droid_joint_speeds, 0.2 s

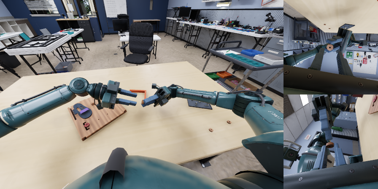R joints 64 48 -87 85 -2 80 -39, 396 -95 179, -42 89 18, 23 30 -93, 19. L joints 69 38 -74 105 127 -44 113, 407 -45 201, -16 -93 -34, 96 -22 17, 34. Torso joints 316. Base. Head -12 42. Camera 111 -17 491, 73 -16 -67, -21 -98 0

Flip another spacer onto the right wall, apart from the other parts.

[-0.01, -0.01, -0.01, -0.02, 0.00, 0.01, -0.02, 1.00, 0.04, -0.14, -0.20, 0.00, -0.06, 0.22, 0.02, 0.69, 0.009, 0.000, 0.000, 0.00, 0.00, 0.00]
